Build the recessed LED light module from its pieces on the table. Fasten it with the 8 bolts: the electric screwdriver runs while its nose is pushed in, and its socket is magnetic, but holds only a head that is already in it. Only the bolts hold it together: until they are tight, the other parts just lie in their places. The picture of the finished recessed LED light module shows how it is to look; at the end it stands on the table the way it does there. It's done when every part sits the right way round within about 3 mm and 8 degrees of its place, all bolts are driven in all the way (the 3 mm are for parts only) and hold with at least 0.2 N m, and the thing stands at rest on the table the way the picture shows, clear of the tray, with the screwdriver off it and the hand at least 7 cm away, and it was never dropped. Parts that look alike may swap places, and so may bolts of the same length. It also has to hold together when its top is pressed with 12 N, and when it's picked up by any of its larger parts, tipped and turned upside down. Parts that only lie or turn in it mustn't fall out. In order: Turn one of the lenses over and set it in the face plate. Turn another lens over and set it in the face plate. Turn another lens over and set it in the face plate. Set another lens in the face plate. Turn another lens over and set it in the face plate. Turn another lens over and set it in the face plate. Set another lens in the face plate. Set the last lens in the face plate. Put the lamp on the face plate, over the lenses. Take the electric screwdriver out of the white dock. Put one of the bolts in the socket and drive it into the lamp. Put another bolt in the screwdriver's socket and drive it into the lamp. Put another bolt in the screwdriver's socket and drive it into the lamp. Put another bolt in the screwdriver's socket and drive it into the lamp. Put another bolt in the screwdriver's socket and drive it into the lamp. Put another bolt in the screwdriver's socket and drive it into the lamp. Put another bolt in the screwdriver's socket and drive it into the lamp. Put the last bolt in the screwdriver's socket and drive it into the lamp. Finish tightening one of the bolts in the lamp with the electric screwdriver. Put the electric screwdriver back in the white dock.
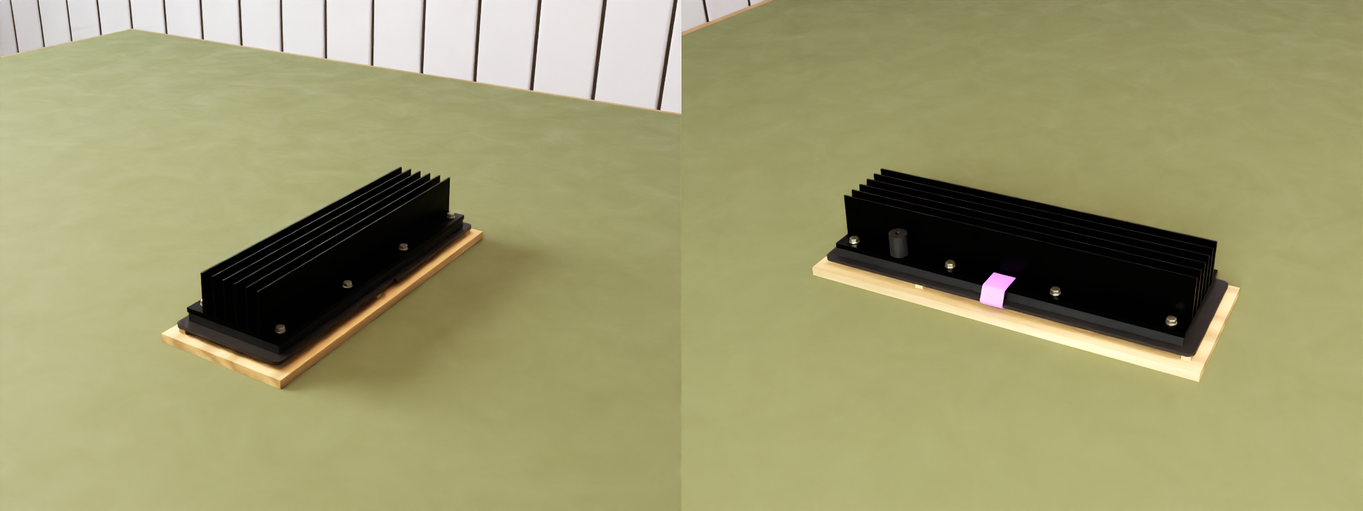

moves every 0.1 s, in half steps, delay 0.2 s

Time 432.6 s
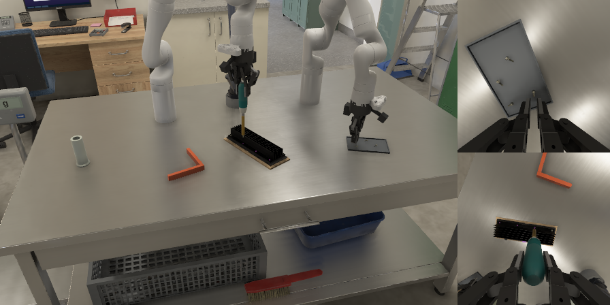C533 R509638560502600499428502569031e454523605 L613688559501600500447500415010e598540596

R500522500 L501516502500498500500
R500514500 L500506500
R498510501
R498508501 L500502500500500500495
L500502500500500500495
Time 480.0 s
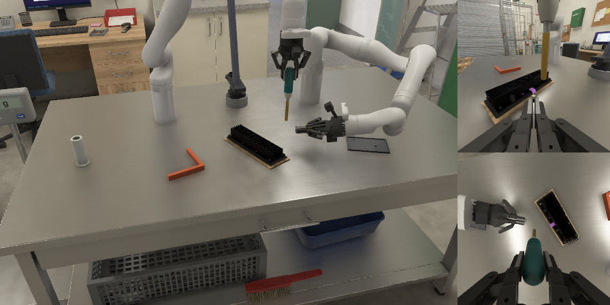C533 R552625564501600501401501489031e477535595 L562675559403516517518500598002e679630604

R531510494499482498500 L506504504
R510510498
hold
hold
R500496500
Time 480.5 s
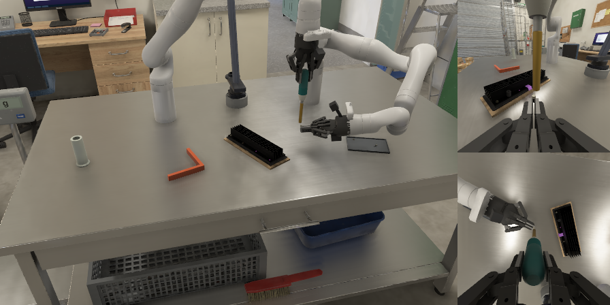C533 R562627563501600500405501468031e488543590 L566676561403516517517500599002e682631609

hold
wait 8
R502500499500502500500
R503502496500506500500
R504506494500510500500
R504508494500510500500
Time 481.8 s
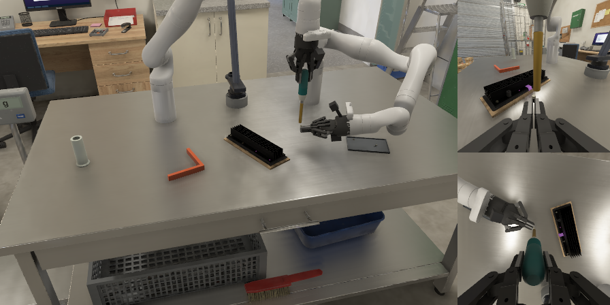C533 R562627562501600500405501469031e488543590 L566676561403516517517500599002e682631608

R502510495500508500500
R501510497
hold
hold
hold
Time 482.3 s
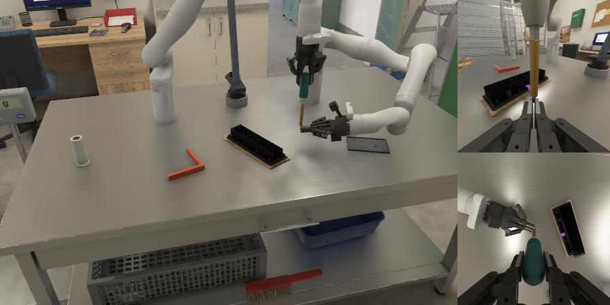C533 R562630561501600500403501475031e489544590 L566676561403516517517500599002e682631608

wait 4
R499502498
R499502498500498500500
R499504498500486500500
R500504500500474500500
R500504500500488500500
R500504500500514500500
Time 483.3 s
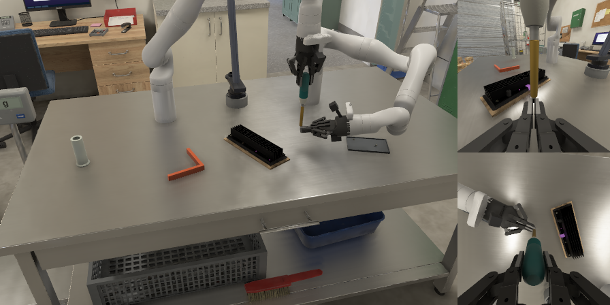C533 R562630561501600501405501469031e489544590 L566676561403516517517500599002e682630608

R500504500500532500500
R500504500498536501500
R501504502500524500500
R501504502500496500500
R498504501500478500500
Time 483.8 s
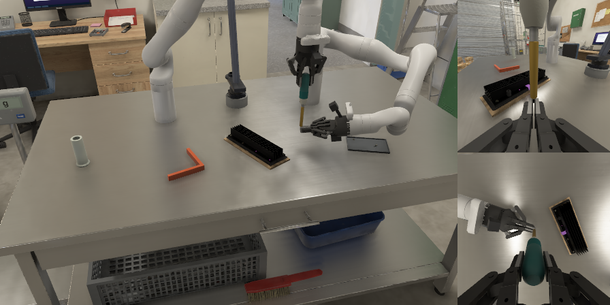C533 R562630561501600501401501485031e489544590 L566676561403516517517500599002e682630608

R498504501500482500500
hold
hold
hold
Re505500511
hold
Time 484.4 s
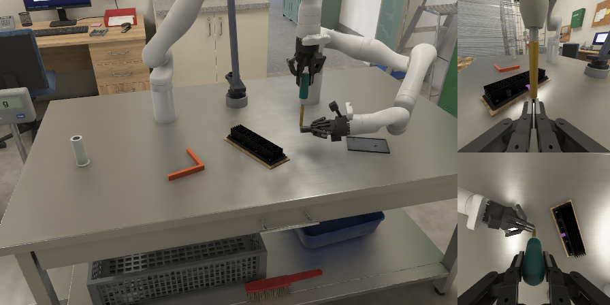C533 R562630561501600501403502475031e488544590 L566676561403516517517500599002e682630608

R501504502498496501500
R501502502498482501500
R500500500500470500500
R499500498500464500500
R500500500500464500500
